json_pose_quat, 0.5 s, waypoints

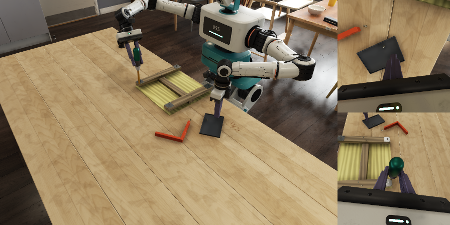R 563 -146 177, 10 63 -77, 99 -16 0, 32. L 401 299 36, 0 0 -100, -93 -36 0, 0. Base. Camera 1138 889 839, -46 -61 -65, -80 60 -1
{"right": {"position": [0.563, -0.146, 0.177], "rotation": [0.218, -0.715, -0.612, -0.258], "gripper": 0.032}, "left": {"position": [0.401, 0.299, 0.036], "rotation": [0.002, -0.824, 0.566, -0.001], "gripper": 0.000}, "base": [0.000, 0.000, 0.000]}

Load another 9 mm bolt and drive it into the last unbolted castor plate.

{"right": {"position": [0.562, -0.147, 0.169], "rotation": [0.217, -0.717, -0.613, -0.250], "gripper": 0.000}}
